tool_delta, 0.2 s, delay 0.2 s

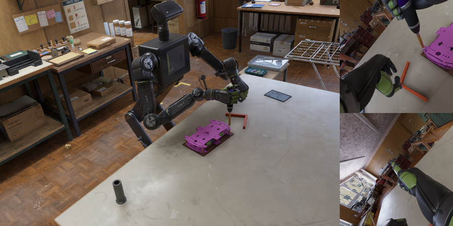R 303 729 1383, 94 -3 34, 34 -3 -94, 0, tips 66 95 80, 22 47 77, 5 45 77, -12 43 76, -29 45 76. L 319 865 1502, 0 100 0, -50 0 87, 4, tips 18 -33 106, 18 -61 107, 7 -43 74, -10 -40 66, -22 -40 59. Base. Camera 1759, -5 52 85, 100 9 0

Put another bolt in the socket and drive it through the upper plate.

R497500501500499500500t499501500i500500496m500500496r500500497l500500499 L500500500t500500500i500500500m500500500r500500500l500500500 B500500500
